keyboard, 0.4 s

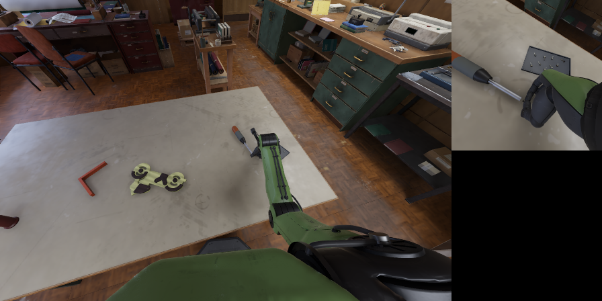R 152 685 459, -48 88 2, 77 41 50, 0, tips 19 40 106, 19 53 107, 7 45 64, -10 42 57. Base. Head -5 54. Camera 1458, 0 81 59, 100 0 0

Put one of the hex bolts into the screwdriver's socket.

> a1 r1 w2
